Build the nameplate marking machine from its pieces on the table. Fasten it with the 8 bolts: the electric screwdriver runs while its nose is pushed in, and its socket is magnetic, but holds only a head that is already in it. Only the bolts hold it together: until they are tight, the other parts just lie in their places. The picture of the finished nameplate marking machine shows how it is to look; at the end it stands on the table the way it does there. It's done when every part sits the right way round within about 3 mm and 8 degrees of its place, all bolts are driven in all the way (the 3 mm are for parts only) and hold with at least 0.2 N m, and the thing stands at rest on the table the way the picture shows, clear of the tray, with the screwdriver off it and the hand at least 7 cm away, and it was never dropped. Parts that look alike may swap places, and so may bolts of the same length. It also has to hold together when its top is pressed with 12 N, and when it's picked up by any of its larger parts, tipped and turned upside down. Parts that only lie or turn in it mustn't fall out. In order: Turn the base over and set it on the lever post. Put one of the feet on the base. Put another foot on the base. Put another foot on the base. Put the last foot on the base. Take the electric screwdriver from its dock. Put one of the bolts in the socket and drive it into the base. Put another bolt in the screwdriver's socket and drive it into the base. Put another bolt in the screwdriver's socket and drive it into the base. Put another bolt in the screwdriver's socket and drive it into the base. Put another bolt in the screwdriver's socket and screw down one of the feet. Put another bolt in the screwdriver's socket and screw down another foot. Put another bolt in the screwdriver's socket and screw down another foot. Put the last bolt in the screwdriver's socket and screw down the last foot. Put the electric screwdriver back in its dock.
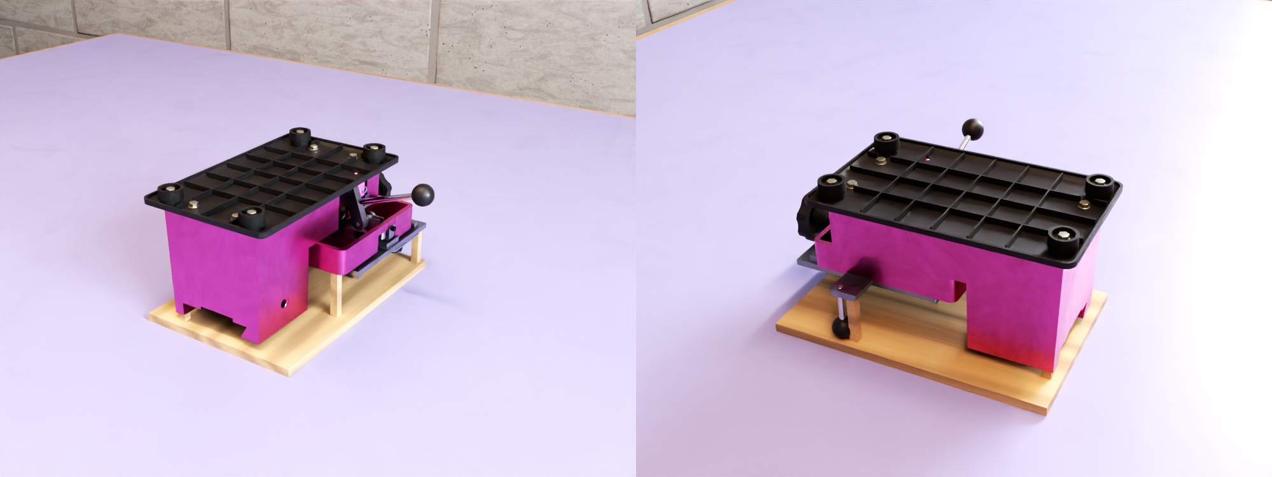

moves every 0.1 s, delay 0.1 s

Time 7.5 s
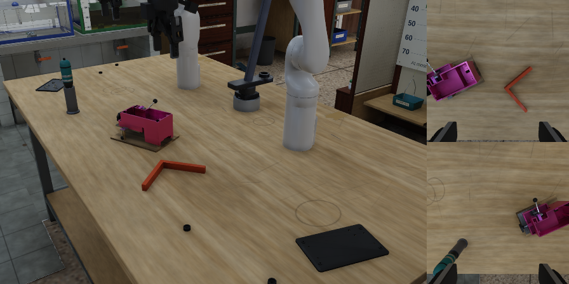C527 R419559581499600500556501417085e449473652 L467569510500600501557501418086e544472517

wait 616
R501500499500500500460 L501500499500499500500
R503501497499501500460 L503502497500497500500
R506504494499502499460 L506504494500493500500
R512506489498504499460 L510507489500486500500
R518509483497507499482 L516510482500480500500
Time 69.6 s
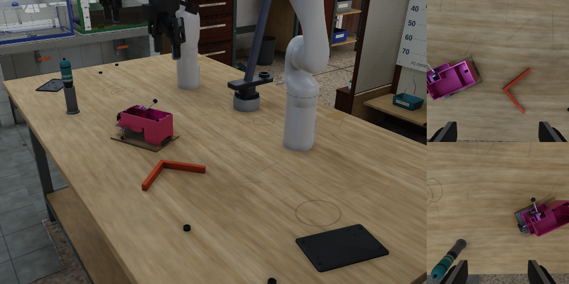C527 R421561579500600499554499416045e449473651 L469570509500600501563501423086e545472518

R524512477496509499500 L522514475500474500500
R528516473495511498500 L526517471500468500500
R531517468494512497500 L531519467500463500500
R533517466493513496500 L533521466500461500500
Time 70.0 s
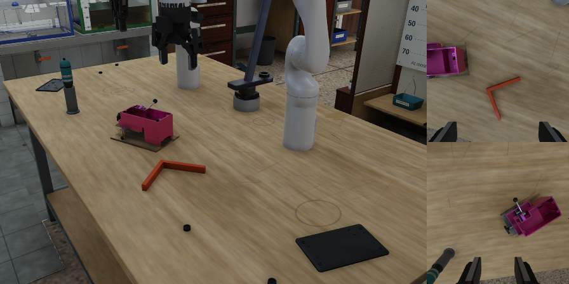C527 R432566569501600493541493409038e449474648 L479577498500600501590500455086e550471519

R534518465493513496500 L533521465500460501500
R535519465493513496500 L533521465500460501500
R535519464493513496500 L533521465500460500500
R535518465493513495500 L532521465500461500500
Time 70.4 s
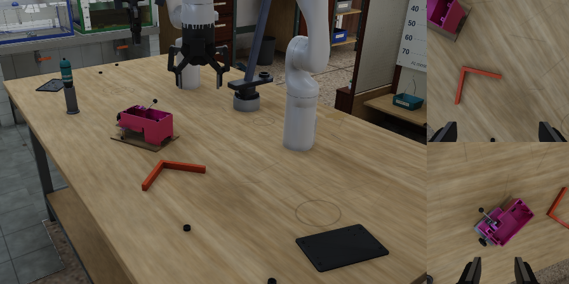C527 R446574553504599483522483404038e449475641 L492586482499600501599501514086e552471518

R535518465494513495500 L532521465499461500500
R535518465494513494500 L532520465499461500500
R536518465493512494500 L532520465500460500500
R535518465493512494500 L532520465500460500500
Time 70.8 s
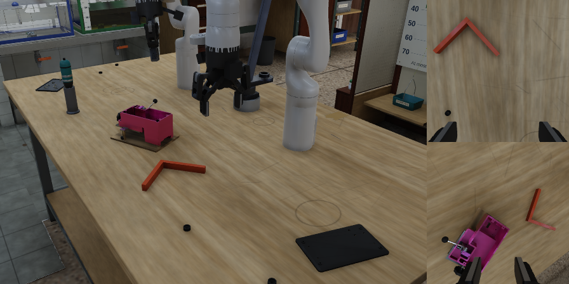C527 R461582537508596475502474403038e450478631 L506595467499600500574501567086e550472514

R535519465494512494500 L532520466500461499500
R534519465494513493500 L533520466499461499500
R535519465494513493500 L533521465499460500500
R535518466494512493500 L533522465499460500500
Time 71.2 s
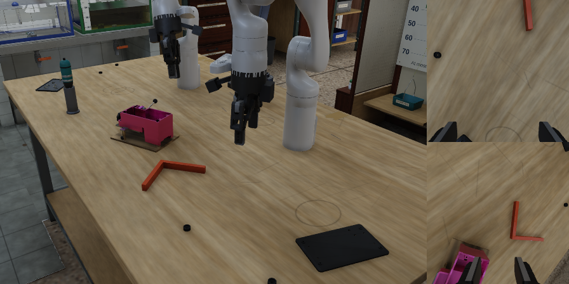C527 R476590522511593466481468407038e454482620 L519604452500600500524500597086e546474504

R535518465494512493500 L533522464499461500500
R534518464494512493500 L533521464499461500500
R536518464494512492500 L533520464500460500500
R535517465494512492500e527515475 L532520464500460500500
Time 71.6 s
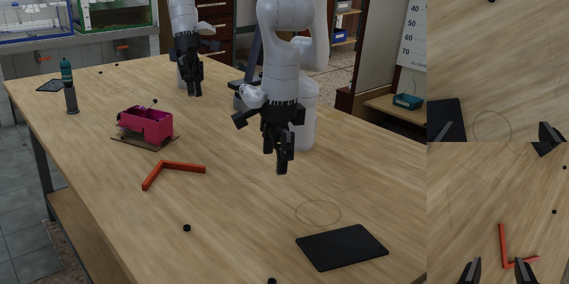C527 R491598507514589457462465415038e462488608 L534613436500600500465500594086e542480490

R534518465494511492500 L532522464499461500500
R534518465494511491500 L531522464499461500500e490522464
R533518465495511491500 L531522465499461500500
R534518465495511491500 L532521465499461500500
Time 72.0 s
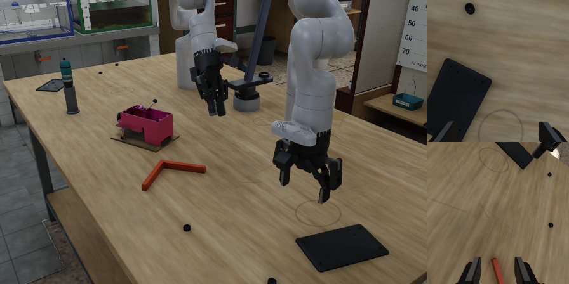C527 R505606492517584448443465425038e472496597 L548622420500600500418500558086e538489474

R534519465495511491500 L533522465500460500500
R534519465495511490500 L531520466500461500500
R534517464495511490500 L528519469500465500500
R534517464495510490500 L524516473499470500500
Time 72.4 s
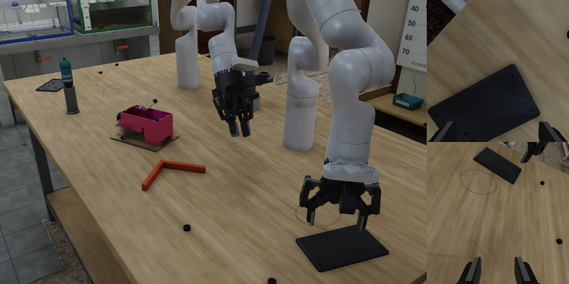C527 R520613477520578441427471438038e485508587 L561631406501600501400501503086e538501459

R535518464495510489500 L520514479499476500500
R534518464495510489500 L515512484499482500500
R535518464495509489500 L509515490500489500500
R534517465495509489500 L504517494500495500500
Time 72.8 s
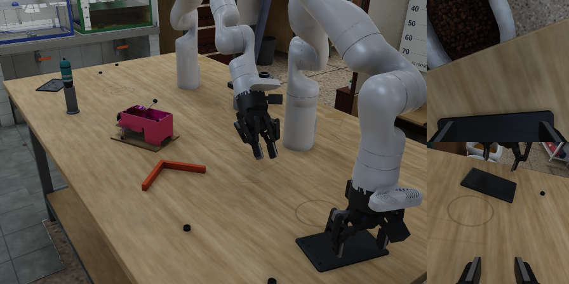C527 R532620464522572434417479449038e494519580 L569637398500600500404500472086e539508452

R533518465495509489500 L502516498
R533517466496508489500 L501511500
R529516469496507490500 L499505500499500500500
R524513474496506491500
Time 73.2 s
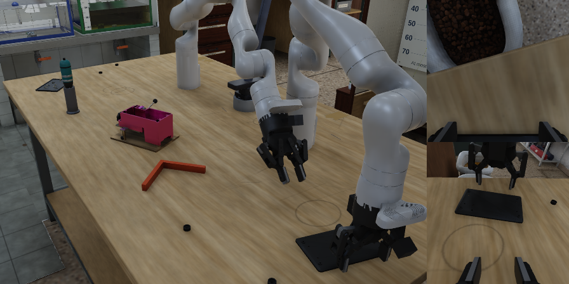C527 R548629448525564427408493462038e508543573 L570643397500600500405500467086e539512448

R518511481497505493500 L500500500
R513510486498503495500
R506513492
R502518496499501499500
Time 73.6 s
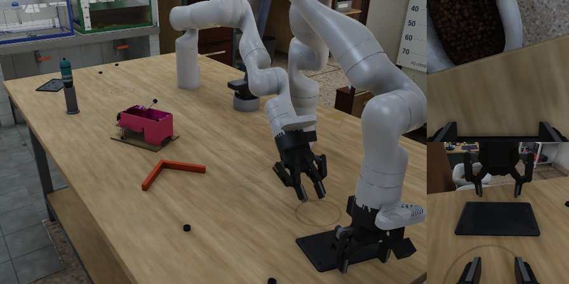C527 R555634440526559424405500468038e512557571 L570643397500600500405500467086e539512448

R500517498
R500513499499500500500
R499507499
R499506500
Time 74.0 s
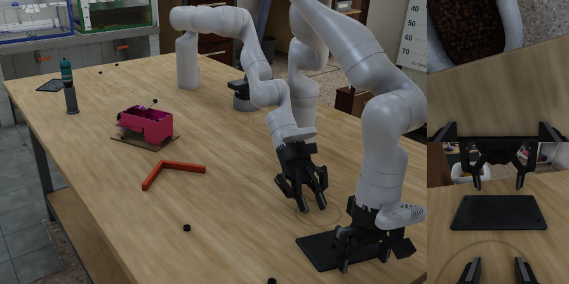C527 R555640440526559423405500469038e513562571 L570643397500600500405500467086e539512448

hold
hold
hold
hold
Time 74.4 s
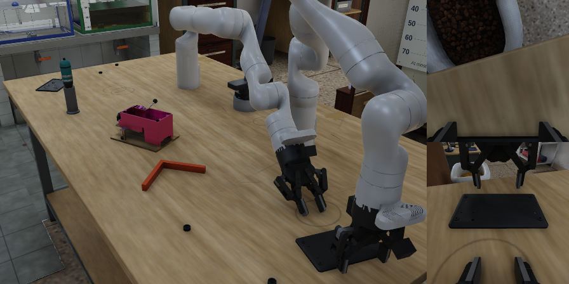C527 R555641440526559423405500469038e513562571 L570643397500600500405500467086e539512448

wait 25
L500501500
L500502500
L500504501
L500506501
L500506501
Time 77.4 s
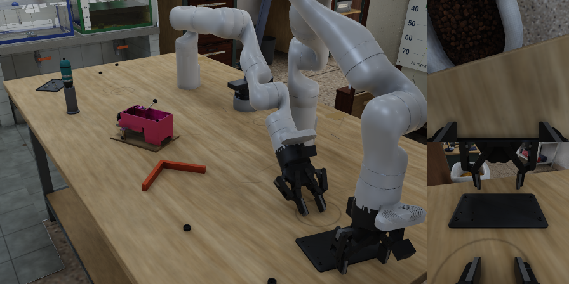C527 R555641440526559423405500469038e512562571 L570644397500600500405500467086e540513448

L500505500
L500502502
L499501504
L497500509
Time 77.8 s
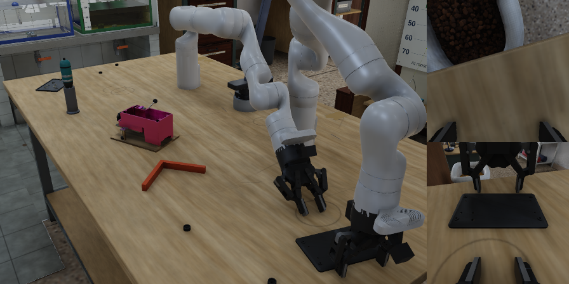C527 R555641440526559423405500469038e512562571 L570646397501600500405500467086e540513448

L494500514e492495506
L493500520
L491500524
L492500524500500500497
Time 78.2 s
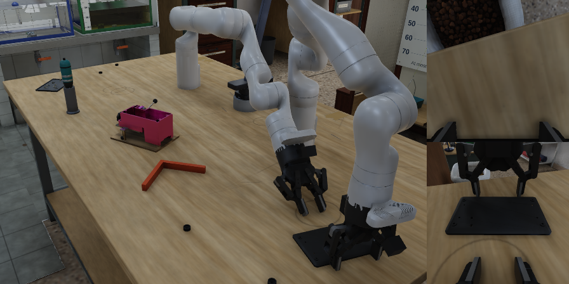C527 R555641440526559423405500469038e512562571 L568646404500600500405500467086e537510451

L492501520
L495501515
L497502511
L499502507
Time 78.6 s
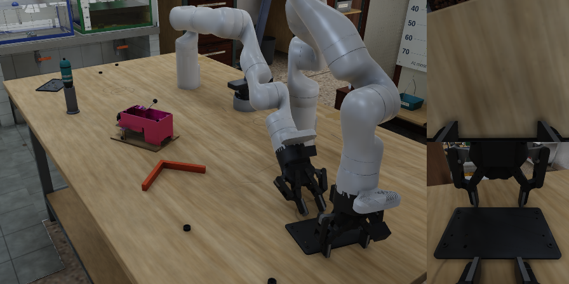C527 R555641440526559423405500469038e512562571 L565646411501600499405500468083e536506455

hold
hold
hold
hold
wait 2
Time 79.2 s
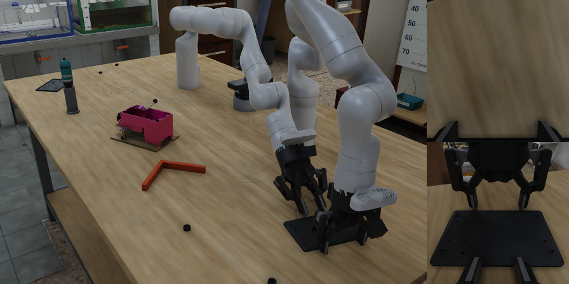C527 R555641440526559423405500469039e512562571 L565646412501600500405501468083e536506455

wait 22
L500501502
L499500503
R500500500 L498499505
L497499506
L498499506
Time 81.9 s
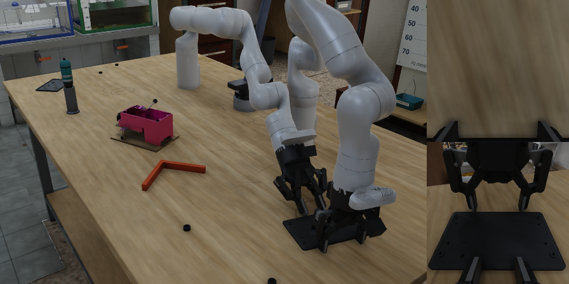C527 R555641440525559423405500469038e512562571 L565646413501600500405500468083e536505456

L498499506501500500500
L498497505
L498496505
L498494505
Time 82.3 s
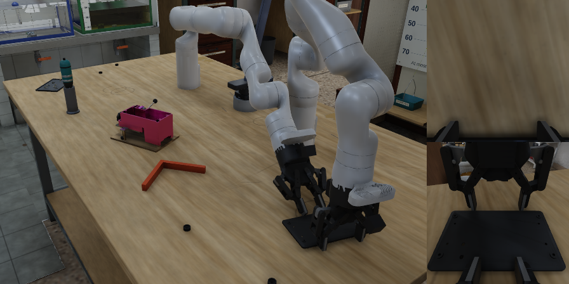C527 R555641440525559423405500469039e512561571 L565644414501600499406501467083e535504457

L498492506
R501500499499500500500 L497489507
L497489507
R501500499 L497489508
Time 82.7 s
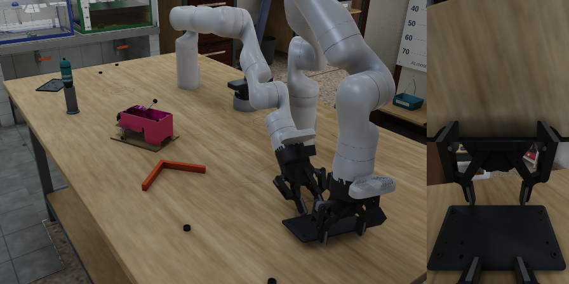C527 R555641440525559423405500469039e513561571 L564640415501600499405501467083e535501460

L496488509
R500500499 L496488510
L495488511
R500500499 L495489512
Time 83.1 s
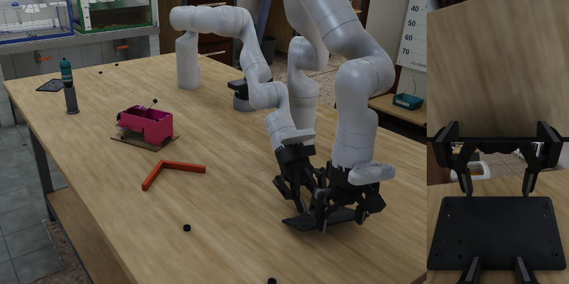C527 R555641441525559423405500469039e512560571 L564634417501600499405501467083e534497465

L495489513
R500500500 L495491513502500501500
L495492513503500501500
R500500501 L495493513504500501500
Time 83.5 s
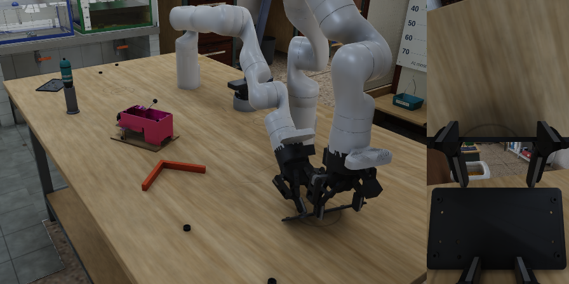C527 R555641441525558423405500469039e512560571 L562628421501600500406501467083e534493470

R500500502 L495494514505500502500
R500500502 L496495513505500502500
R500500503 L496497513505500502500
L496498512504500501500
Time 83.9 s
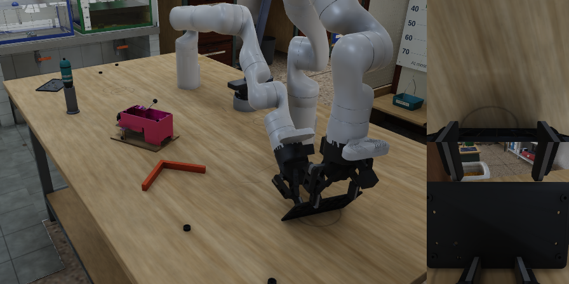C527 R554641442525558423405500469038e512558571 L561625425499600506405501467083e534492472

R500500502 L496498512504500501500
R500500503 L496499512504500502500
R500499503499500500500 L497500511504500502500
R499497503498500499500 L497501511504500501500
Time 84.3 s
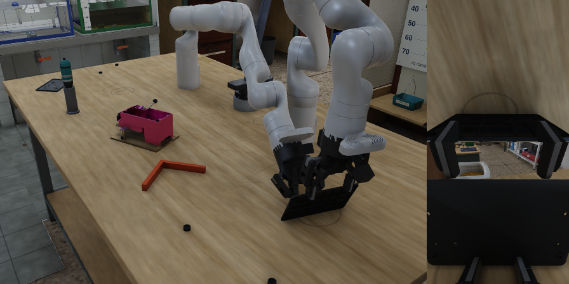C527 R554641443525558423405500469038e512557572 L559623430497599511406501467083e535491473

R499494502497500499500 L496501510504500501500
R498490501495500498500 L496502511504500501500
R499488502493500498500 L497502510503500501500
R498488503492500498500e488490497 L497503510503500501500
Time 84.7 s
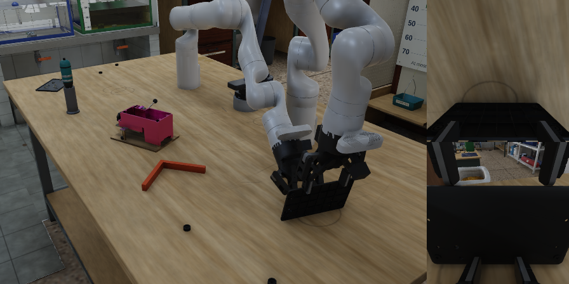C527 R554638444527553419405500469038e510553572 L558622434496599516406501467083e535491473

R499488504492500497500 L497503509503500501500
R497486502491500497500 L497504509
R499486503491499497500 L498504509502500500500
R499490503492500497500 L498504508
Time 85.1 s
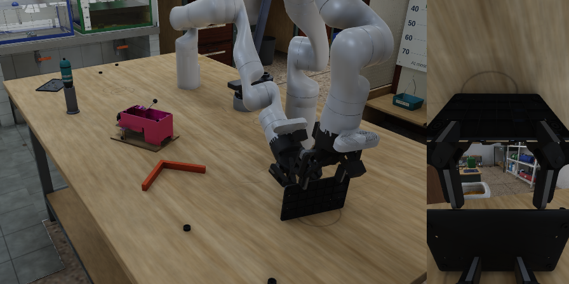C527 R553632446528541413405500469038e505550570 L557622437494598519406501467083e535490474

R500491502494500497500 L499504507
R501493501496500498500 L499504506
R498496500497500499500 L499504505
L500503503
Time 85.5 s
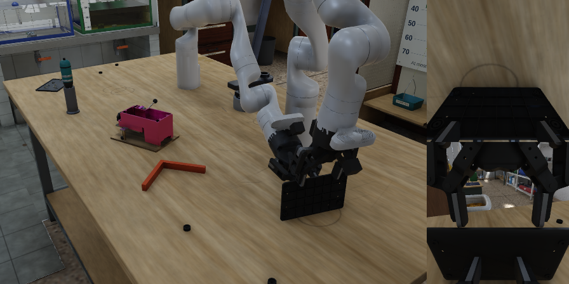C527 R553628447529533410405500469038e503549570 L556622440494598520406501467083e535489475

R500501501 L501501501
R501501501 L501498500
L501494500500500500500
L501489498
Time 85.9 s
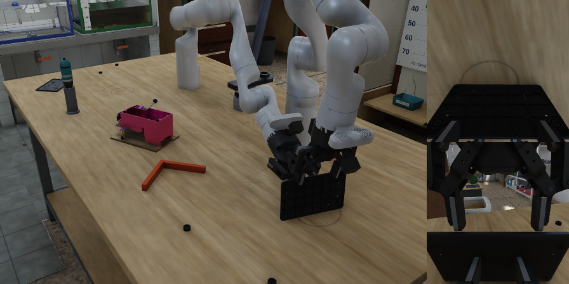C527 R553628447530532410405500469038e503549570 L556621441494598520406501467083e535489476

R499500502 L501487496
R498501504501500500500 L501489495
R498501505501500501500 L502492494
R498501506502500501500 L503494492
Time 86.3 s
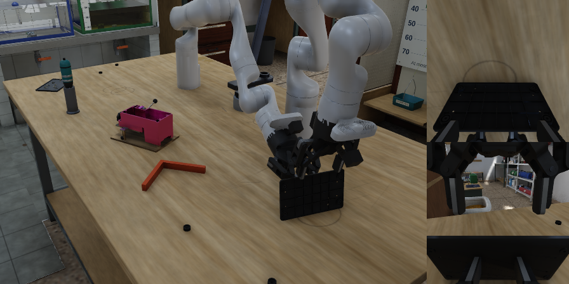C527 R552629448530533410405501469038e503548570 L556616439494598520405501467083e535487478

R498502508502500501500 L504496491
R497503509503500501500 L503498493
R497505509503500501500 L502499493
R497504508503500501500
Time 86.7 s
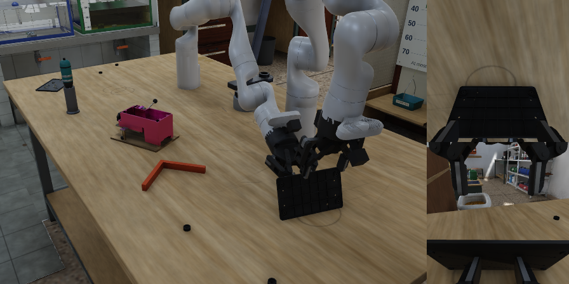C527 R551630452529537412405500469038e503545571 L557615436494598520406501467083e536488476

R496505509503500501500
R497507509503500501500 L500500499
R497508507503500501500
R498507506503500501500
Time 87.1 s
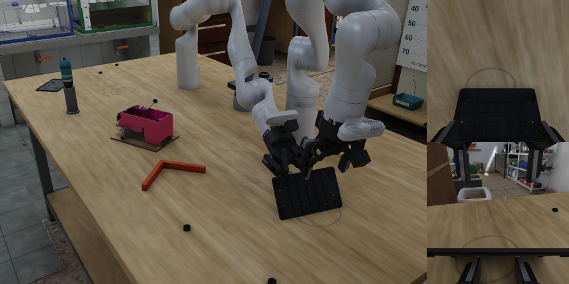C527 R550632455529541413405500469038e503543572 L557615435494598520406501467083e536489476

R498506506503500501500
R499506506
R499506505502500501500
R499506504502500501500
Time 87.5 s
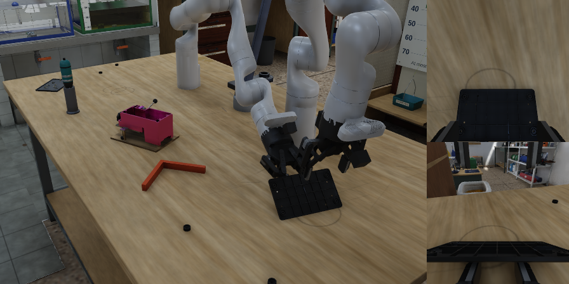C527 R549635458528544415405500469038e503542572 L557615435494598520406501467083e536489476

R499504502502500500500
R499503502
hold
hold
